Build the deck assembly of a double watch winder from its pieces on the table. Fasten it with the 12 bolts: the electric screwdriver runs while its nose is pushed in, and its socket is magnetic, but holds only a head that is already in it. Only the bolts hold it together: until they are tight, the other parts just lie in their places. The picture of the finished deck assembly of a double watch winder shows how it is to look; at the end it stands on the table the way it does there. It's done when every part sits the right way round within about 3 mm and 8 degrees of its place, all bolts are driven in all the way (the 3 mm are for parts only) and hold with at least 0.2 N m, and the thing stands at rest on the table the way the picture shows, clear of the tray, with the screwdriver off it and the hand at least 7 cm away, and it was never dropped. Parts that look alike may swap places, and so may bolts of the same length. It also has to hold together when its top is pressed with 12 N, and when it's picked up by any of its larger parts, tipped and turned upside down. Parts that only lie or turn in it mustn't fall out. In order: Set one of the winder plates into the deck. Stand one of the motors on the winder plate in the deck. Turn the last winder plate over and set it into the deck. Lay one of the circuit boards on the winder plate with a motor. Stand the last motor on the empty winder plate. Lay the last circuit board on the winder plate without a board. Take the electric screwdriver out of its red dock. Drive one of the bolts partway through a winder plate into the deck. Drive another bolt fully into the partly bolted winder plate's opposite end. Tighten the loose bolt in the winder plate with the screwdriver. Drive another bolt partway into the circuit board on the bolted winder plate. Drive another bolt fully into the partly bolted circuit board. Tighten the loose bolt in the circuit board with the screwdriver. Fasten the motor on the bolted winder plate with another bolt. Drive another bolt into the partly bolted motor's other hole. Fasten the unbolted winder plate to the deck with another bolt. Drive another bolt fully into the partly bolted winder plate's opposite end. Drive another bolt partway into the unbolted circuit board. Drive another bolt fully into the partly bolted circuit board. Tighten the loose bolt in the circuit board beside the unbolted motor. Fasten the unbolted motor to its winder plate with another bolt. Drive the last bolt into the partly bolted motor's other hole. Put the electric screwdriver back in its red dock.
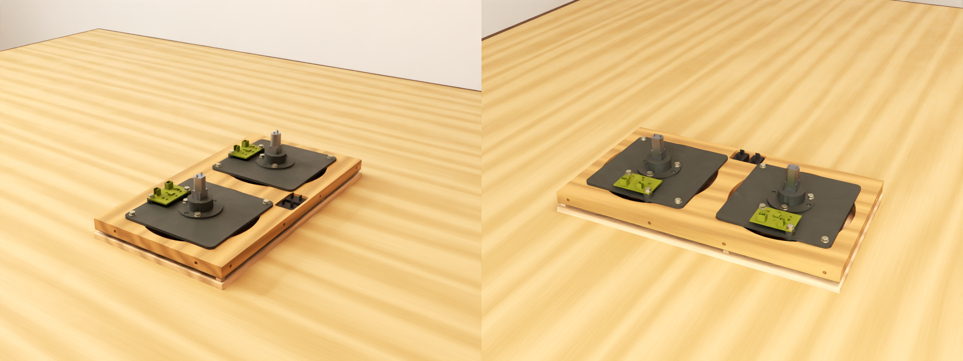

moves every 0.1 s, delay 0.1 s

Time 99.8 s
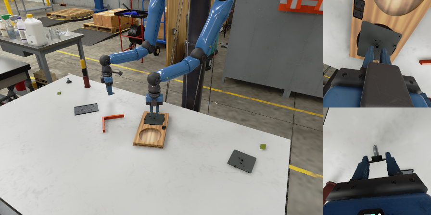C534 R412686573499600497538497408044e478620618 L491686507499600501400499500021e556612552

R539484473489510500500 L510491502511498506500
R543489471488511499500 L514487502516498508500
R545490470487511498500 L517485502519498510511
R545490470486511496500 L517483502519498513500
R545490470486511494500 L516481502518498514500
